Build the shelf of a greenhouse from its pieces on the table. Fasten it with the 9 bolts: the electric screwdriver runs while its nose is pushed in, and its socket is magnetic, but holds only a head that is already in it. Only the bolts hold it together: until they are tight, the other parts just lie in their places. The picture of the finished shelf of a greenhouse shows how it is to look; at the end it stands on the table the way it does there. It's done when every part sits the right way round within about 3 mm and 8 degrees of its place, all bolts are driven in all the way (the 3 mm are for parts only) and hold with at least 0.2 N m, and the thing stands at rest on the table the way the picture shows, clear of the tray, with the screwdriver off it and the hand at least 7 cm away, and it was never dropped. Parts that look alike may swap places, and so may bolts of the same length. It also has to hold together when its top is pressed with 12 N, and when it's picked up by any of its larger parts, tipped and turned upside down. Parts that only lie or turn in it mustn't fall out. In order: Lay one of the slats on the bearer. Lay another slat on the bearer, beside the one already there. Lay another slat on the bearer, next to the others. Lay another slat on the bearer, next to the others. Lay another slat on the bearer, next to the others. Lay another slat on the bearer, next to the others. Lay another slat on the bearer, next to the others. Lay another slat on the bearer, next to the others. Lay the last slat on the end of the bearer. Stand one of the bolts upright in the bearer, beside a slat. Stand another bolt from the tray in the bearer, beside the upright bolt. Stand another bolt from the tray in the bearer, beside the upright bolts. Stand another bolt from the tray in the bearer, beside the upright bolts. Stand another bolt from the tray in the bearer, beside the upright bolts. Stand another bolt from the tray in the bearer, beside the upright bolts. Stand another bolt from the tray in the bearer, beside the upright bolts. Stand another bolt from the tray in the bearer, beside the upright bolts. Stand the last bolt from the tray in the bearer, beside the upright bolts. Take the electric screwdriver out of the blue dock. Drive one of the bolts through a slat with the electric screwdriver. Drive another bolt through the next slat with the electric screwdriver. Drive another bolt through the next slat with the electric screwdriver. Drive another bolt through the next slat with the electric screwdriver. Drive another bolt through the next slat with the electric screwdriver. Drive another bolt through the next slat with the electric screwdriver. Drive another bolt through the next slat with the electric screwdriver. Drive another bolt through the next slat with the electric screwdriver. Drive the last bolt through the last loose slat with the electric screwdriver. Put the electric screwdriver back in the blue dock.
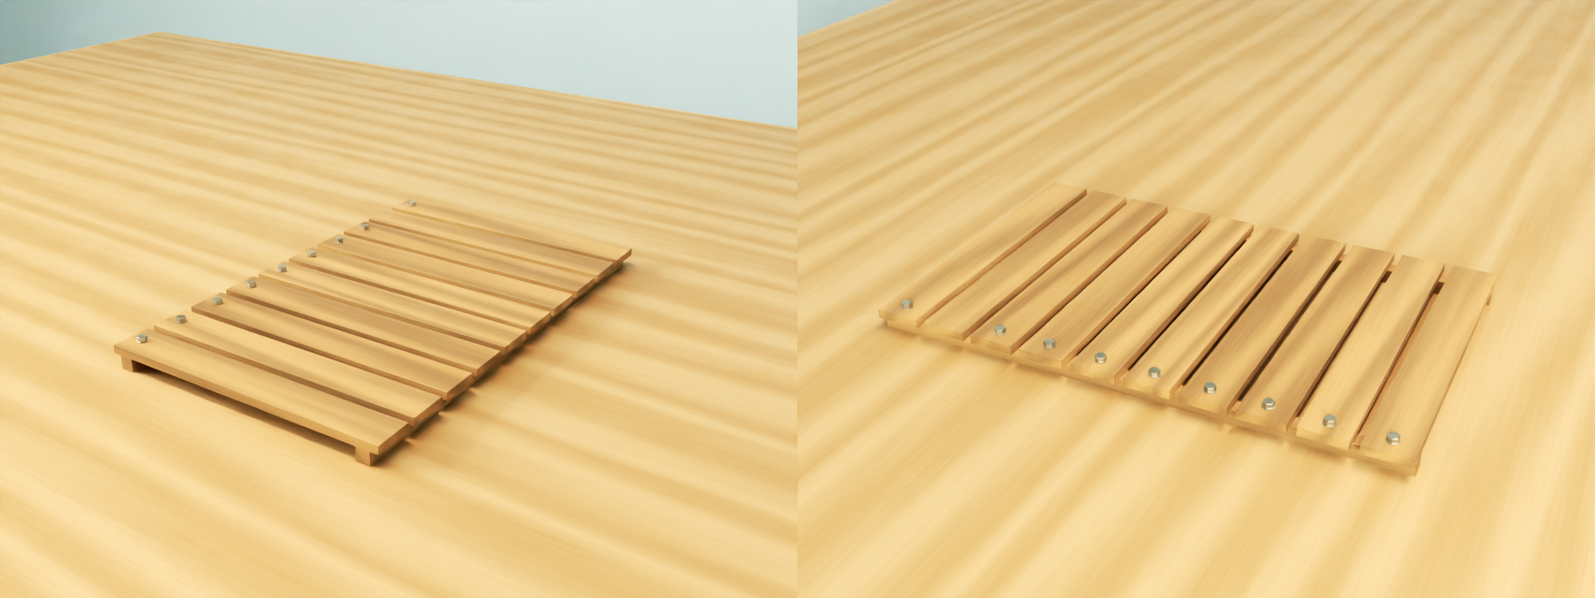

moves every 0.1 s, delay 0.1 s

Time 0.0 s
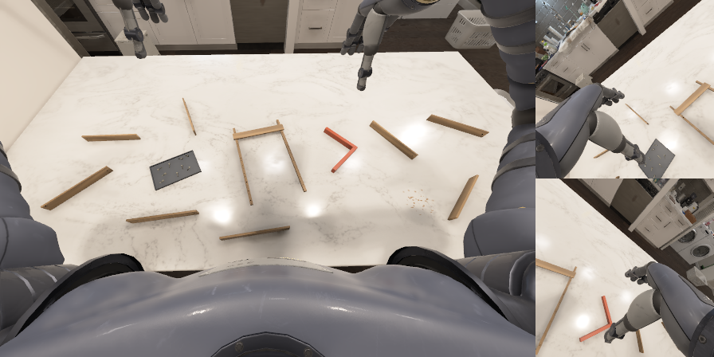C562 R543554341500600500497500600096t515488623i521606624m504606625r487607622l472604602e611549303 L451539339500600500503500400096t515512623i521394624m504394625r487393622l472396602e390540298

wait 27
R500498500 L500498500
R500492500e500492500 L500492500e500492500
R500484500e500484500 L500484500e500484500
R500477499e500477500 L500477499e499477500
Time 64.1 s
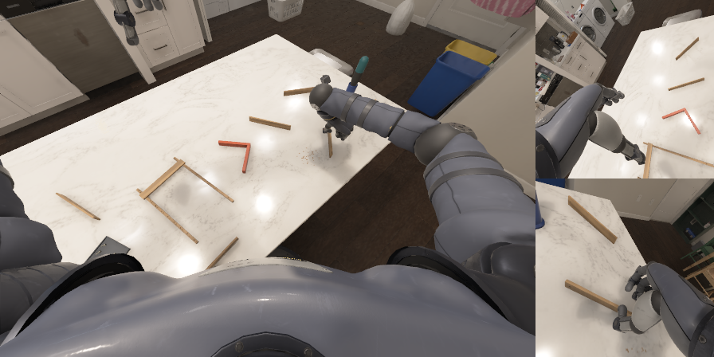C562 R567638372501599514599501490013t517527606i518567608m506543575r490541566l479539560e593578310 L451535339500600500504500400096t515512623i521394624m504394625r487393622l472396602e391536298

Rt500508496i502486494m500500497r500500497l500500497
Rt502516493i504480490m500500497r500500497
R499502501t502513495i502488495m500500497r500500497l501500497
R497508504t500495503i499508504m500500502r500500502l500500502
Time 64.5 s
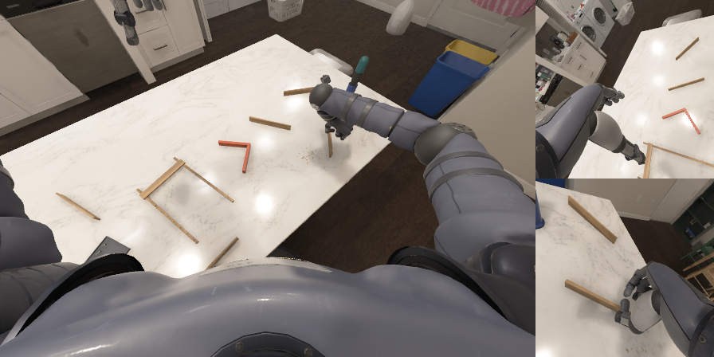C562 R567638372501599514599501490000t518538602i520551601m506543571r490540563l479539557e593578310 L451535339500600500504500400096t515512623i521394624m504394625r487393622l472396602e391536298

R495515506t499492503m500500502r500500502l500500502
R495519505500499500500t499492504i498509505m500500502
R497519502i499506503m500500502r500500501l500500501
R498516500l500500501
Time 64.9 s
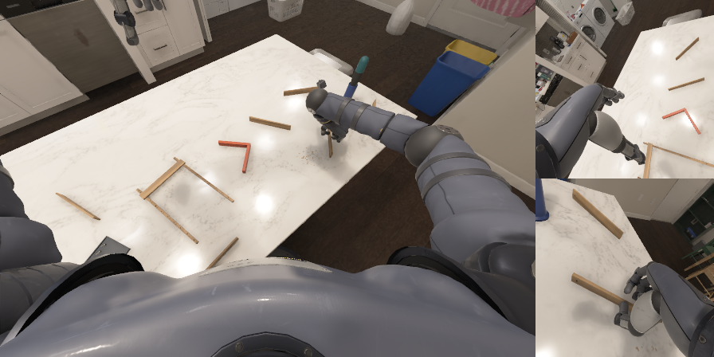C562 R565645374501599514600501491007t517530606i518561607m506543573r490540565l479539559e590580310 L451535339500600500504500400096t515512623i521394624m504394625r487393622l472396602e391536298

R500510499i500500501
R502504499t500503499i500496499m500500498r500500499l500500499
R505500499t500504499i500495498m500500497r500500497l501500497
R506499499t501505498i501495498m500500497
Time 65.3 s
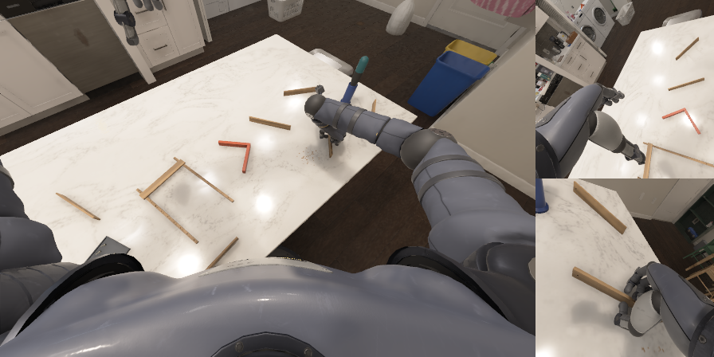C562 R565649374501599514600500491006t517531606i518561607m506543573r490540565l479539559e588582310 L451535339500600500504500400096t515512623i521394624m504394625r487393622l472396602e391536298

R505499500m500500497r500500497l501501497
R504499500t500499501i499502501m500500502r500500502l500500502
R503500499501500500500t500495502i499506502m500500502r500500502l500500502
R503501499503500499500r499500503
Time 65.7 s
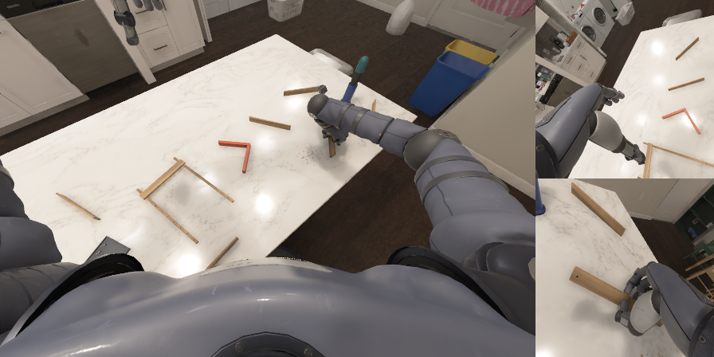C562 R567648374501599514600501491005t518533606i518561607m506543572r491540564l479539558e591582309 L451535339500600500504500400096t515512623i521394624m504394625r487393622l472396602e391536298

R503502499505500499500t499494501i499507501m500501502l500500502
R502503499507500499500e507500496
R502505498509500499500t499494500i499506499r500500501
R501505498511500499500t500495500
